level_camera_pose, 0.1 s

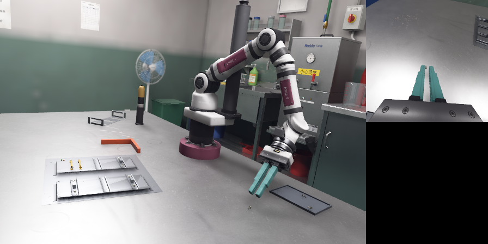R 233 332 704, -53 68 -52, -70 -1 71, 10. Camera 376, 2 22 98, 100 -10 0
R558583426447568448430499571010

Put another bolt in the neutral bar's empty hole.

R560585427437548438430500571010
